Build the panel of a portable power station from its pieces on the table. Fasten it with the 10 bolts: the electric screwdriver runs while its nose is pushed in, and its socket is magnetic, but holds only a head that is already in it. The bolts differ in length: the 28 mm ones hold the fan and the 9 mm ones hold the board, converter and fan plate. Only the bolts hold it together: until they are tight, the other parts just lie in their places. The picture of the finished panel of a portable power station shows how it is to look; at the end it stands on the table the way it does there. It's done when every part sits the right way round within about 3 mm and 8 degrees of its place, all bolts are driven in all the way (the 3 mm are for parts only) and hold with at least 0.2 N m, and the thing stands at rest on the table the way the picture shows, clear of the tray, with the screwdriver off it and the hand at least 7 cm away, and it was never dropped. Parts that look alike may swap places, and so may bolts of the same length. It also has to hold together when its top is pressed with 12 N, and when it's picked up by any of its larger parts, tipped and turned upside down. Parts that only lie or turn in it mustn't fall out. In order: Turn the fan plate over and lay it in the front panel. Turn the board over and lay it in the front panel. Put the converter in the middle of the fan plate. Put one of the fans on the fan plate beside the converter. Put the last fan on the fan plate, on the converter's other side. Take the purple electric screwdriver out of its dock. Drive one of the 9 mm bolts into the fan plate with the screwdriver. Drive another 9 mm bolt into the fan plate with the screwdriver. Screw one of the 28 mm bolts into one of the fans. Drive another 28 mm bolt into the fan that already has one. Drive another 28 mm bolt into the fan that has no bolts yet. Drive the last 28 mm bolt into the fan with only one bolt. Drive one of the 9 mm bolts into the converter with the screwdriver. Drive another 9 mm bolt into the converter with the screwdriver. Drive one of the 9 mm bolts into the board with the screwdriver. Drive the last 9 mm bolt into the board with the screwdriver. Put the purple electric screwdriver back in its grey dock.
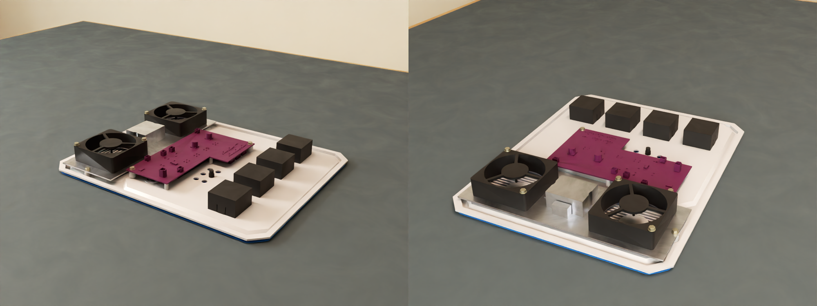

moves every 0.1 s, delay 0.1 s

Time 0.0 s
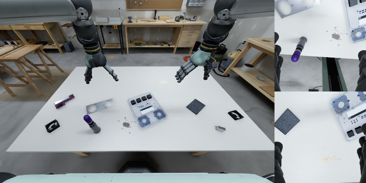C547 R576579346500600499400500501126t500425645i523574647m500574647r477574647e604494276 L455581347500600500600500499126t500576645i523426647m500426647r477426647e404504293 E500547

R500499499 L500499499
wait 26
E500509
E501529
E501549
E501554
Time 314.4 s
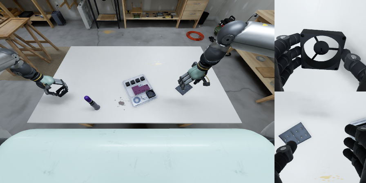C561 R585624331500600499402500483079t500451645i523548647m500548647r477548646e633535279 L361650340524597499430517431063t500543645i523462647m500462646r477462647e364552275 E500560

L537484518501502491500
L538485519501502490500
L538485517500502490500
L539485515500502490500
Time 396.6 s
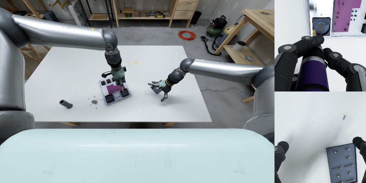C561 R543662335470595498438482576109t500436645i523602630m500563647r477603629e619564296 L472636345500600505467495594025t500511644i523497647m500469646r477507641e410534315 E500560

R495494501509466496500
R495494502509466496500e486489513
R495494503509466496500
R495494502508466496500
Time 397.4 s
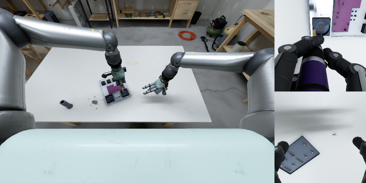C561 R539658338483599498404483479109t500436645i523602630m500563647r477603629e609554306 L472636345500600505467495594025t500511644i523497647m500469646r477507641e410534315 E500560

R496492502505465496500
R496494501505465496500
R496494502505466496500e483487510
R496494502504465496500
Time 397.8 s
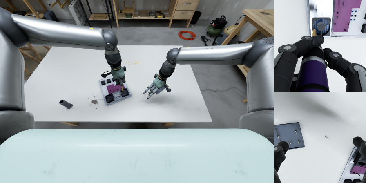C561 R538655339490599499427492432109t500436645i523602630m500563647r477603629e603549310 L472636345500600505467495594025t500511644i523497647m500469646r477507641e410533315 E500560

R496494502503466496500
R496495502502466495500 L499500498
R496493503502469496500
R496495501501474497500
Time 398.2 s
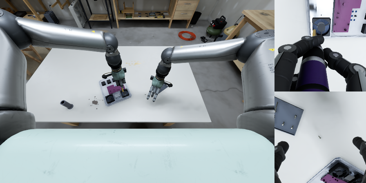C561 R536655341497600499470498404109t500436645i523602630m500563647r477603629e596546313 L472638345500600505467495594025t500511644i523497647m500469646r477507641e410535315 E500560

R498496500501481498500e487491504
R499497500501487498500
R499497500500492499500
R499497499
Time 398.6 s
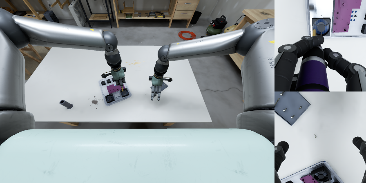C561 R535652341500600500497500400109t500436645i523602630m500563647r477603629e593541314 L472636345500600505467495594025t500511644i523497647m500469646r477507641e410534315 E500560

hold
hold
hold
hold
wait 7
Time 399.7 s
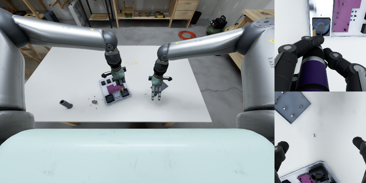C561 R535652341500600499498499400109t500436645i523602630m500563647r477603629e593541314 L472636345500600505467495594025t500511644i523497647m500469646r477507641e410534315 E500560

hold
hold
hold
hold
hold
hold
hold
hold
hold
hold
hold
Li500501500
hold
hold
hold
hold
hold
Li500502499
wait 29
R500500499501501500500t500503500m500497500
R500501499501506500500t500507500m500494500
R499503500500512501500t500510500m500491500
R498505501500517501500t500510500m500489500
R497506501500522502500t500508500m500489500
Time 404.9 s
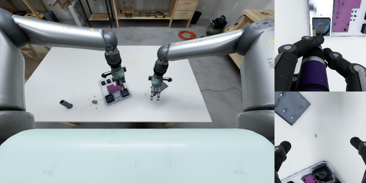C561 R535653342499600500481500402092t500444645i523602630m500554646r477603629e593544314 L472636345500600505467495594025t500511644i523497647m500469646r477507641e410534315 E500560

R496508501500529502500t500506500m500488498
R495509502500534502500t500505500m500488493
R494510501499535503500t500506500m500489489
R494510501499536503500t500508497m500490487
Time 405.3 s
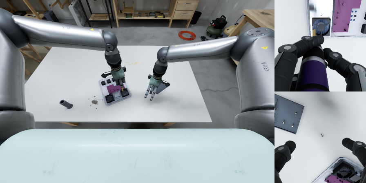C561 R533657343496600500443498418072t500449645i523602630m500540642r477603629e594551314 L472636345500600505467495594025t500511644i523497647m500469646r477507641e410534315 E500560

R495510501498536503500t500509494m500490491e500515500
R495510502498536503500t500509491m500490495
R495509502498536503500t500509488m500490498
R494509502498536503500t500509488m500490499
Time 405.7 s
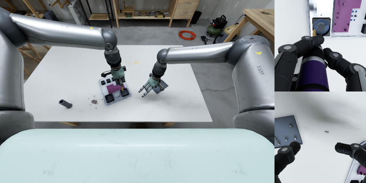C561 R530660344492600501409493460049t500460639i523602630m500527631r477603629e595556313 L472634345500600505467495594025t500511644i523497647m500469646r477507641e410533315 E500560

R495510501497536503500t500509492m500490500
R495510502497535503500t500507497m500490500e499515498
R495510502497536504500t500506500m500495500
R494510502496536504500t500506501m500495500
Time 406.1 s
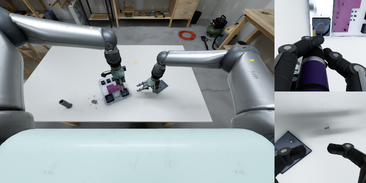C561 R528665345489599501402489514027t500471628i523602630m500516631r477603629e596564312 L472635345500600505467495594025t500511644i523497647m500469646r477507641e410534315 E500560

R495511502495536504500t500507501
R495510503495536503500t500509500m500498500e498515497
R495511502495535503500t500511500
R494511501495535504500t500501499i500500499m500497499
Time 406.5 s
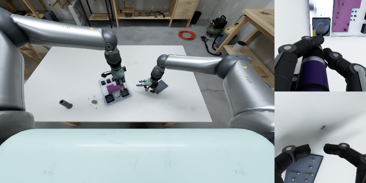C561 R526671347484599501424487564016t500479630i523602630m500513631r477603629e595571311 L472635345500600505467495594025t500511644i523497647m500469646r477507641e410534315 E500560

R495511501495536504500t500501498i500498502m500494497r500497502
R495509501495533503500t500502497i500494505m500492496r500494505
R496507501495527503500t500504498i500493506r500494505e497509497
R497504501496521503500i500493506m500497498r500494505
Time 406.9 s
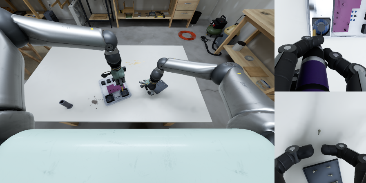C561 R523676348480598502466491594006t500482628i523598634m500506628r477599632e595578308 L472636345500600505467495594025t500511644i523497647m500469646r477507641e410534315 E500560

R498503500498515502500t500503501i500506495m500507503r500505496
R498503499498510501500i500508493
hold
R500499499500501500500t500501501
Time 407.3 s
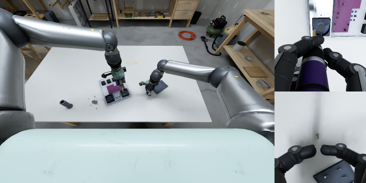C561 R522678349478598503486494599008t500485628i523599632m500511630r477601630e595581308 L472636345500600505467495594025t500511644i523497647m500469646r477507641e410534315 E500560

Ri500504496
hold
hold
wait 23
R500504499500501500500
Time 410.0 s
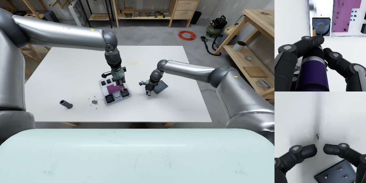C561 R522678348478598503487494599008t500486629i523600632m500512630r477603629e595581308 L472636345500600505467495594025t500511644i523497647m500469646r477507641e410534315 E500560

R500510498500502500500
R500517497501503500500
R501522498501504500500
R501521497500503500500
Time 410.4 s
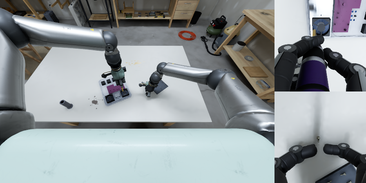C561 R523685348479598504491494599008t500486629i523600632m500512630r477603629e594585306 L472636345500600505467495594025t500511644i523497647m500469646r477507641e410534315 E500560

R500515498
R499509499501501500500
R499506499
hold
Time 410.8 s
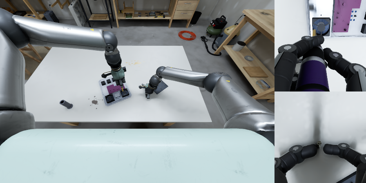C561 R522690348479598505493494600008t500486628i523600632m500512630r477603629e593588306 L472636345500600505467495594025t500511644i523497647m500469646r477507641e410534315 E500560

hold
R500502499
Rt500501501i500503497m500498500
Rt500503501m500495500
hold
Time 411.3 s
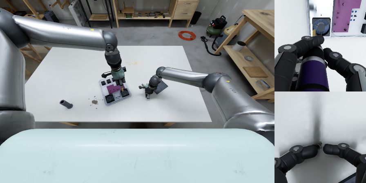C561 R522690348479598505493494600005t500488627i523599632m500511630r477603629e592588306 L472636345500600505467495594025t500511644i523497647m500469646r477507641e410534315 E500560

Rt500503501m500495500
Rt500503501m500496500
Rm500496501
Rt500503502
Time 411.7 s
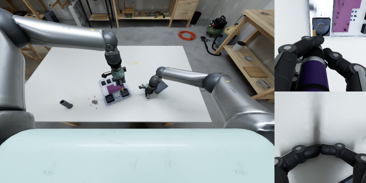C561 R522690348479598505493493600000t500491628i523599632m500506630r477603629e592588306 L472636345500600505467495594025t500511644i523497647m500469646r477507641e410534315 E500560

Rt500498501m500499500
Rt500500499i500502498m500497498r500499501
Rt500502498i500499501m500494496r500496504
R500501498t500503498i500496504m500493496r500492506
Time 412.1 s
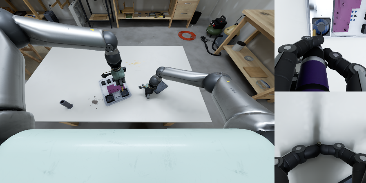C561 R522690348479598505493493600000t500490627i523598633m500505630r477601630e592588306 L472636345500600505467495594025t500511644i523497647m500469646r477507641e410534315 E500560

R500499498i500494505r500493506
R500496498t500504499i500494505r500494505
R500492499i500494504r500494505
R500489499r500493505
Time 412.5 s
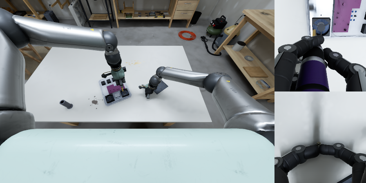C561 R522689348479598505493493600000t500490628i523591639m500505630r477594636e593587305 L472636345500600505467495594025t500511644i523497647m500469646r477507641e410534315 E500560

R500486498m500492495r500495504
R500484498t500504498e503490504
R501485499
R500488499m500493496
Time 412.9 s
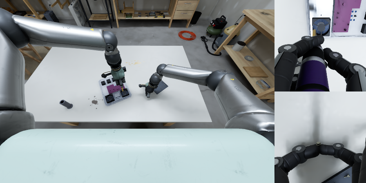C561 R522683348479598505493493600000t500490628i523584643m500505630r477588641e595583306 L472636345500600505467495594025t500511644i523497647m500469646r477507641e410534315 E500560

hold
hold
hold
R500499499
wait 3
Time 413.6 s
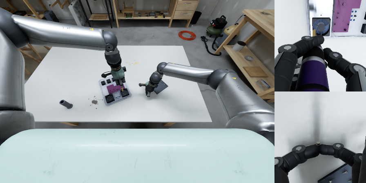C561 R522681348479598505493493600000t500490628i523584643m500505630r477587641e595583307 L472636345500600505467495594024t500511644i523497647m500469646r477507641e410534315 E500560

hold
hold
hold
hold
Rt500505497
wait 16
Li500501500
hold
hold
Lt500480490i500502499
hold
hold
R501497499
R501493499
R504486497500500501500
R510480492499500502500
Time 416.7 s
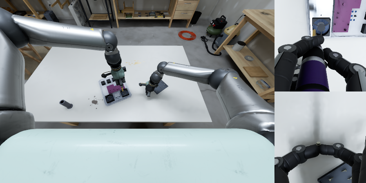C561 R523678347478598505493493600000t500490628i523584643m500505630r477587641e597581306 L472636345500600505467495594024t500511644i523497647m500469646r477507641e410534315 E500560

R519478486498500505500 L503498499500501500500
R530481480497501510500 L508497499500502500500
R535486477498504516500 L516497498500504500500
R529489479501508524500 L525497498500506500500
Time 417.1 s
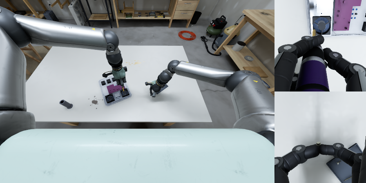C561 R534670340465593503496495600000t500490628i523584643m500505630r477587641e616579294 L476635345500600505470495595024t500511644i523497647m500469646r477507641e413534316 E500560

R518492484503510530500e550503442 L535496499500508500500
R504497492505512532500 L543495498500511500500
R491502500506513532500 L547495498500512500500
R484507504505513533500 L547495499500512500500e545497507
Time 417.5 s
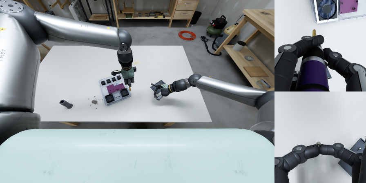C561 R535668337429568518516491598000t500491628i523584643m500505630r477587641e630583273 L493634345501600505485495599024t500511644i523497647m500469646r477507641e428534320 E500560

R481508505504511533500 L546494500501512499500
R480507505504510533500 L545494500501513499500
R480507506504508531500 L542495499500512500500
R478508506504505527500m500494497 L538496498500510500500
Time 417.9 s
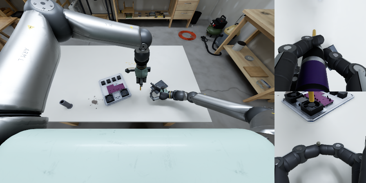C561 R527670340409528532533498594000t500491628i523584643m500504630r477587641e625598266 L513632345502600505504495600024t500511644i523497647m500469646r477507641e446533321 E500560

R479507505505503521500 L528500498500507499500
R483505503504502514500 L512505499
R488503502503501508500 L501506499
L498502499501500500500
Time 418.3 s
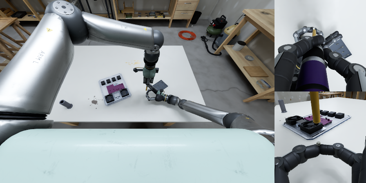C561 R520672342407504535535500593000t500491628i523584643m500504630r477587641e613611265 L521634345502600504510495599024t500511644i523497647m500469646r477507641e453535321 E500560

L499499499
hold
hold
hold
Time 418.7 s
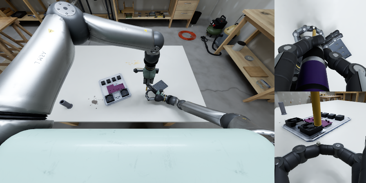C561 R520672342407503536536500593000t500491628i523584643m500504630r477587641e613611265 L521635345502600505510495599024t500511644i523497647m500469646r477507641e454535321 E500560

hold
hold
hold
hold
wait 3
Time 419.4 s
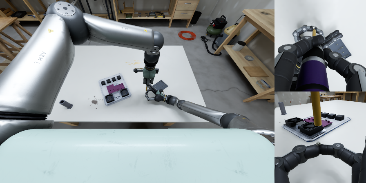C561 R520672342407504536536500593000t500491628i523584643m500504630r477587641e613611265 L521635345502600505510495599024t500511644i523497647m500469646r477507641e454535321 E500560

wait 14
Rm500495497 L499499499500498500500
L498500498500495500500
L498501498500490500500
L497502498500484500500
